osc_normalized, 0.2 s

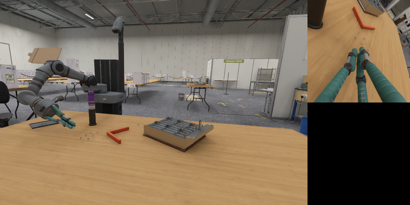R 649 184 808, 1 89 -46, 7 46 89, 10. Base. Camera 1300 749 1086, -96 -18 -19, -19 98 2

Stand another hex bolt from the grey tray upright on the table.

[0.055, 0.148, -0.006, 0.182, -0.045, 0.027, 0.87, 0.000, 0.000, 0.000]
